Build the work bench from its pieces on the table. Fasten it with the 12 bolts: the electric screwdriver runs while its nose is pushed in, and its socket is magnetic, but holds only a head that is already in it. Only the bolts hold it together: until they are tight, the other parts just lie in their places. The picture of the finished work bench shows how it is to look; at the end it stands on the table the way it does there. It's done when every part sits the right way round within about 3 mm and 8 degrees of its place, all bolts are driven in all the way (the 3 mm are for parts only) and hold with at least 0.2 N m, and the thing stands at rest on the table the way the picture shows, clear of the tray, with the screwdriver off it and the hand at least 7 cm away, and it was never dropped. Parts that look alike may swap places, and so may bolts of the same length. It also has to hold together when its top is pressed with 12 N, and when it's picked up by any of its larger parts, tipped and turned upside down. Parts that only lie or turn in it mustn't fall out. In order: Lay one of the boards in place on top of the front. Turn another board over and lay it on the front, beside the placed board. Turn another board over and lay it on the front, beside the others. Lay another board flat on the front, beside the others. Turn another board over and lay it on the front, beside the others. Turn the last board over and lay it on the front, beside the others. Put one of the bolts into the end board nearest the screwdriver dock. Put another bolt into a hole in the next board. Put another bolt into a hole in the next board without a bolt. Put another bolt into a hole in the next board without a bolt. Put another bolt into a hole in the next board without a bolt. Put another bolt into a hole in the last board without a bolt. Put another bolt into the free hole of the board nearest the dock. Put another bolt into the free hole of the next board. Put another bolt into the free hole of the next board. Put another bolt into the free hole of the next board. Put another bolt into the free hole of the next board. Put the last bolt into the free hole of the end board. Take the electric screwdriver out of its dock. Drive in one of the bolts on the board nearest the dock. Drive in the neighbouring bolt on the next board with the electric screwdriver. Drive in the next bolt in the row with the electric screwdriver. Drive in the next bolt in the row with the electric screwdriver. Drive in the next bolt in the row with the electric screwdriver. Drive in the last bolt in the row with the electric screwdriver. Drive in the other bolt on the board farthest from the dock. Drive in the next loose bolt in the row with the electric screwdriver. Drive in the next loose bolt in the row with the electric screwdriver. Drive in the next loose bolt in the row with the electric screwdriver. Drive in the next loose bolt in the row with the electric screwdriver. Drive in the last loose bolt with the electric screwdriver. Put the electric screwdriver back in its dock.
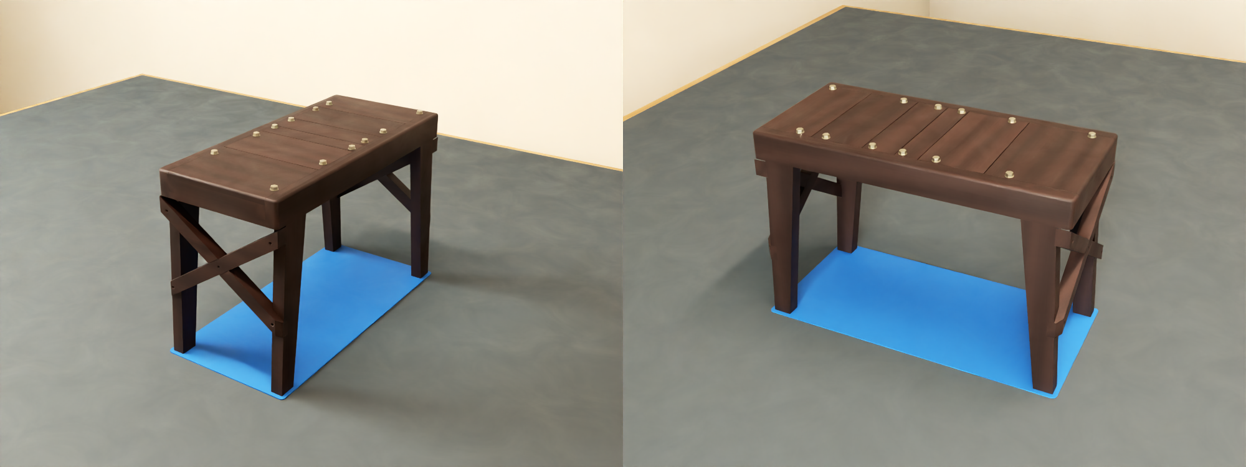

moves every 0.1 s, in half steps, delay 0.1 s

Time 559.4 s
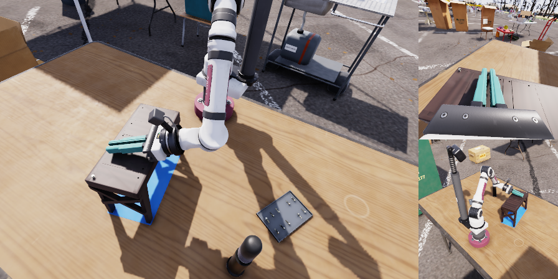C549 R447603328405531506506499600006

R497504499
hold
R498502501
R498504501
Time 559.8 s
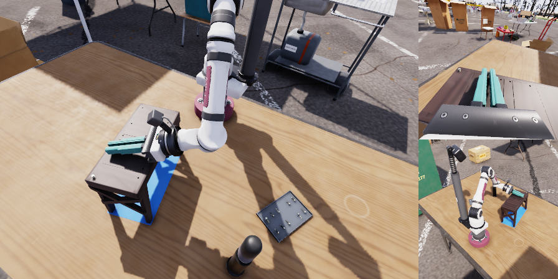C549 R447604328405531506506499600006

R500504500
R500504500499500503500
R500502500
R500500500500500500500
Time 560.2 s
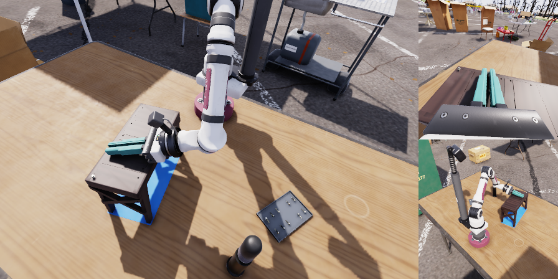C549 R447605328405529506506499600006

hold
hold
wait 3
R500502500
R500504500
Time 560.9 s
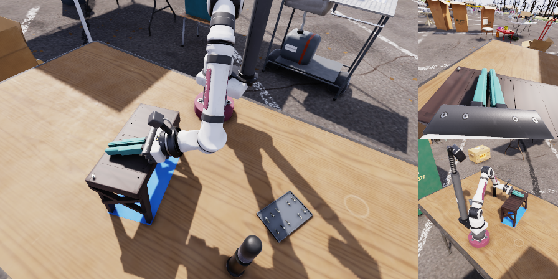C549 R447605328405530506506499600006

R500504500
R500504500500500500504
hold
hold
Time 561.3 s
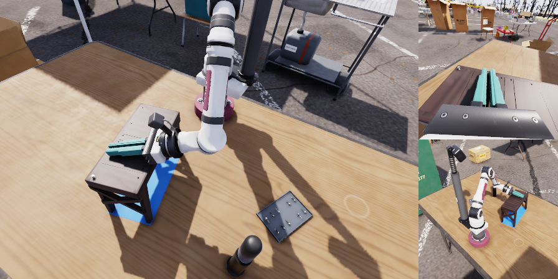C549 R447606328405530506506499600006

hold
hold
hold
hold
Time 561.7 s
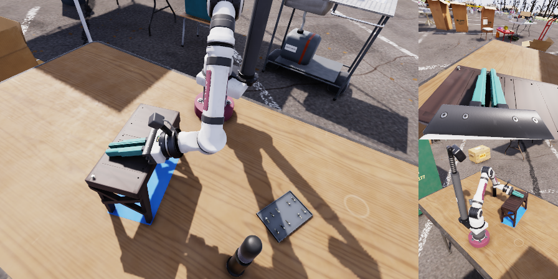C549 R447606328405530506506499600010

hold
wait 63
R503494498
R508488498499500498504
R518478492491500496500
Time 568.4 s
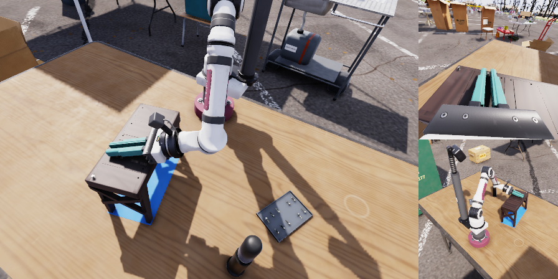C549 R447605328405530506506499600010

R530468480482502492500
R550466467469504483500
R571472450460504475500
R586484444459504468500
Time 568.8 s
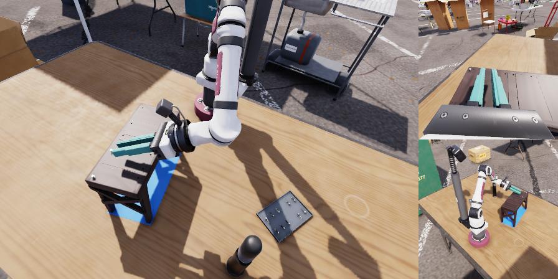C549 R458598321409542500510520597014

R591494446460502466500
R593504449464502465503
R591514454470502464500
R596520459475502464500
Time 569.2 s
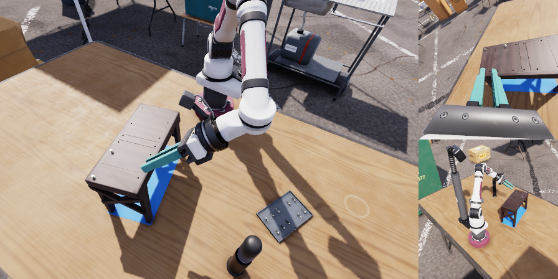C549 R476598311421560490518540590014

R601526463476502463495
R604532468481502463500
R604536473483504462500
R604538477485504462500
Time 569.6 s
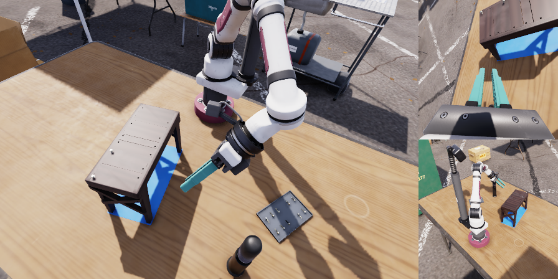C549 R498603303438576480532547582012

R607538482488504463500
R604538489491506464500
R597540493494506466500
R596544498497506467500
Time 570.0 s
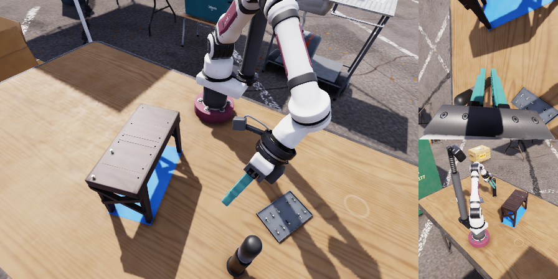C549 R521611300459588475548544576012

R600548505497508467500
R603550510499508466500
R599550515502510467500
R595550517504510470500
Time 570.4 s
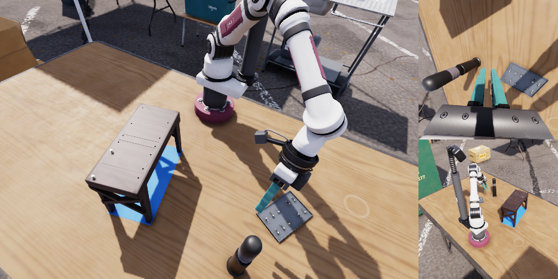C549 R542622301478595476561532572012

R593550518505510472500
R591552522506512474500
R591558526508514474500
R585562527509514476500
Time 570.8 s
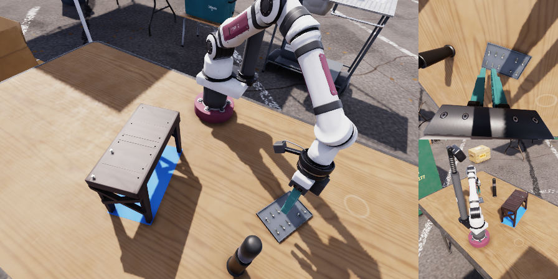C549 R565634306497598482574515566012

R577564525510514478500
R556558521508512482500
R534550515505508488500
R517536509503504494500
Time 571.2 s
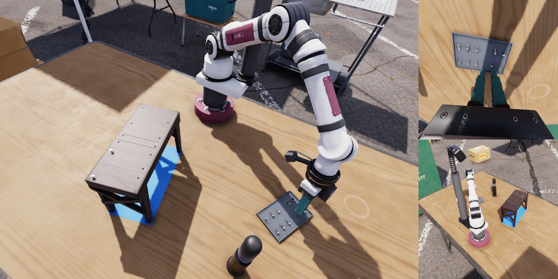C549 R577645310506599487580503560012

R505522504
R500512500
hold
hold
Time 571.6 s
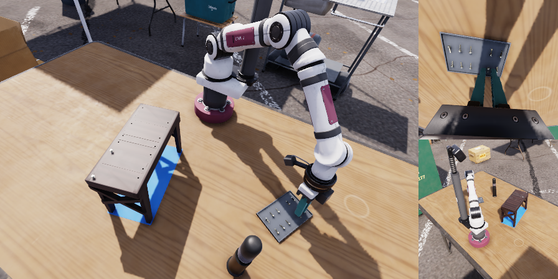C549 R578650311508599488581501559012

hold
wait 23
R500506500
R501510502
R501512502500498500500
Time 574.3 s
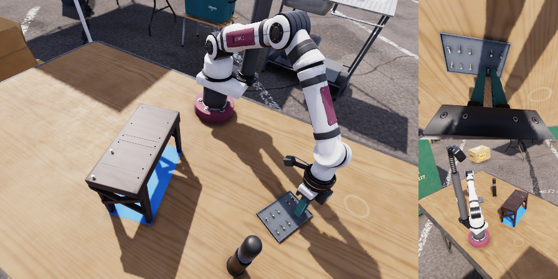C549 R578650311508599488581501559012

R498512501
R497512499
R500510500
R500506500
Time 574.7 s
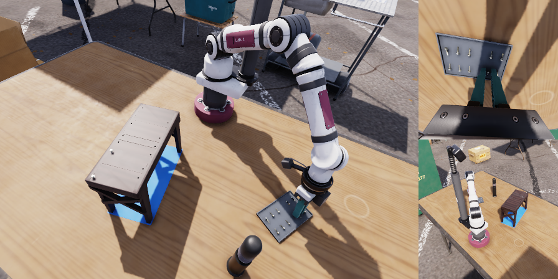C549 R578653311508599488580501560012

R498504501
hold
hold
R502500499500500500496
hold
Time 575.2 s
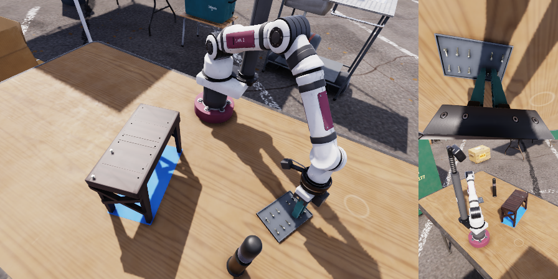C549 R578654311508599488580501560012

R500500500500500500496
R498500501500500500497
hold
hold
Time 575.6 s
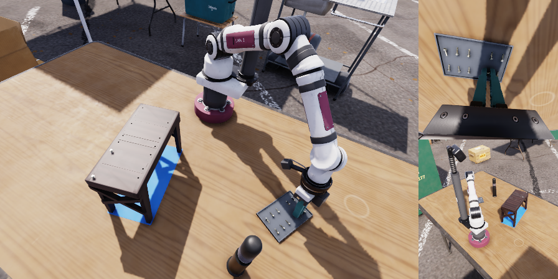C549 R578654311508599488580501560007

hold
hold
hold
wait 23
R500496500
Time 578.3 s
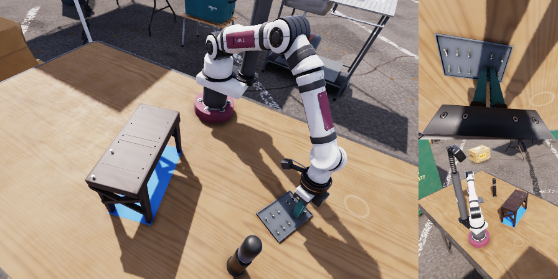C549 R578654311508599488580501560006

R497488499
R483476494498496504500
R463462487496492509500
R443452482496488516500
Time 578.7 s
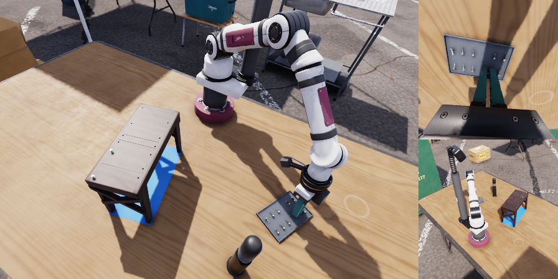C549 R575650310507599487579503561006

R422448476494486522500
R409446474495484524500
R405446476496486525500
R405446479495488528500
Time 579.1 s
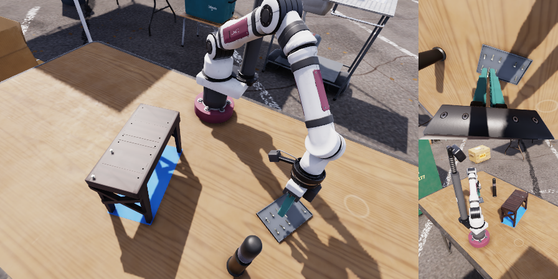C549 R558638305494598483570516569006

R401446485496488530500
R401446492498490529500
R401448497501490530500
R401448499502490531500
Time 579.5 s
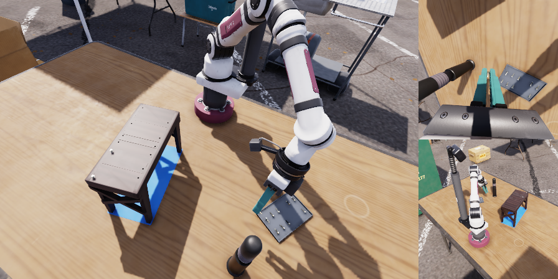C549 R537627303476595479559531574006

R397448501503492533500
R396450507503494533500
R398450510506494534500
R395450518508494534500
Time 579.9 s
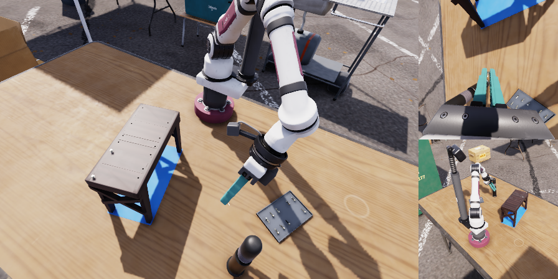C549 R512614304455587479544542579006

R390448526510494538500
R391448530513496539500
R397450534515496538500
R400454539517496538500
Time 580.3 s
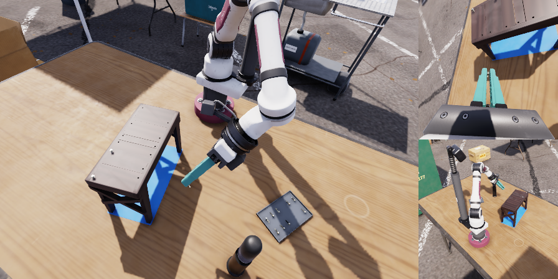C549 R489603310435574484529544585006

R403458544521498536500
R403464548524498537500
R405470555529498539500
R409480562534498538500
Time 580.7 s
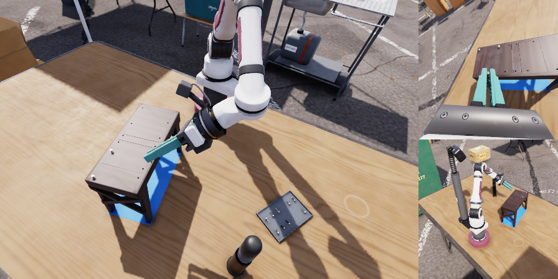C549 R468596321418556493516534593006

R413490566540496537500
R426504563543496535500
R443520553542498529500
R462530538532498519500
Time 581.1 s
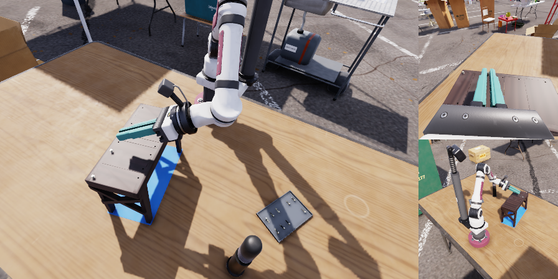C549 R454596333407537503507511599006

R478532522518498511500
R489526509507500505500
R497518502
R500510500
